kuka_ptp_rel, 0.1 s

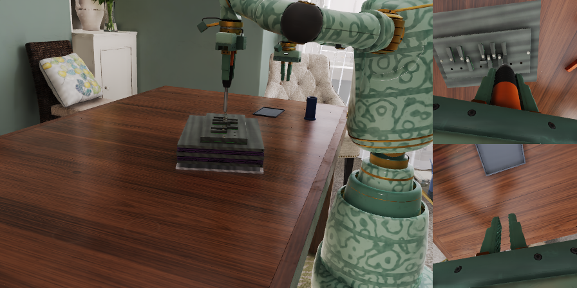R joints 77 63 -64 118 124 -122 9, 450 -302 131, 0 0 -100, 100 -9 0, 14. L joints 108 62 -85 105 137 -124 86, 495 334 218, 1 2 -100, 0 -100 -2, 30. Torso joints 241. Base. Camera 107 1447 391, 33 -89 -31, -93 -36 4

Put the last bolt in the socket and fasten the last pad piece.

L: PTP_REL {A1 -0.02, A2 0.09, A3 0.01, A4 0.03, A5 -0.01, A6 0.00, A7 -0.05}
L: GRIP(0.0)
